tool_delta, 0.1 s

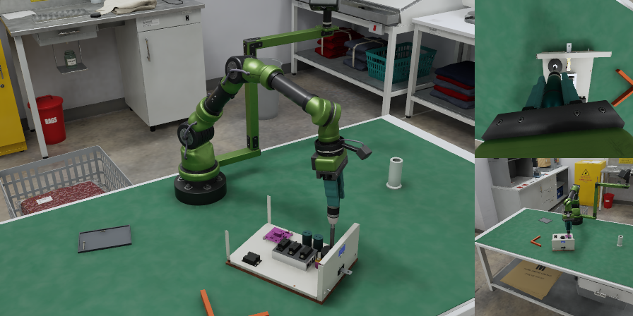R 212 701 1127, 13 99 -7, -45 -1 -89, 30. Camera 905, -2 46 89, 100 4 0

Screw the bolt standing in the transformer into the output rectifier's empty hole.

R501501501500500500490
